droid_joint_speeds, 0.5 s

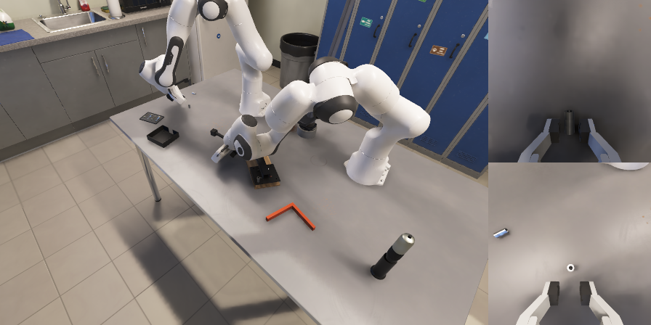R joints -15 26 -24 130 -3 64 -18, 340 -640 71, -61 21 -77, 34 94 -1, 24. L joints 19 53 26 108 -70 -1 25, 445 -166 17, 11 -49 -87, -97 -23 0, 22. Camera 1023 556 841, -51 -51 -69, -72 69 2

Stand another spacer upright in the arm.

[0.00, 0.00, 0.00, 0.00, 0.00, 0.00, 0.00, 0.70, -0.04, -0.03, 0.05, 0.03, 0.03, 0.03, -0.03, 1.00]
